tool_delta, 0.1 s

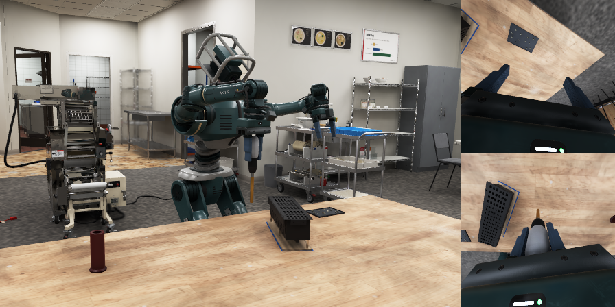R 74 189 1276, 0 100 0, -71 0 -71, 35. L 439 170 1860, 18 97 -19, 71 0 70, 110. Base. Camera 502, 0 14 99, 100 -2 0

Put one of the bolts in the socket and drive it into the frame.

R500500499500500500465 L500500500500500500490
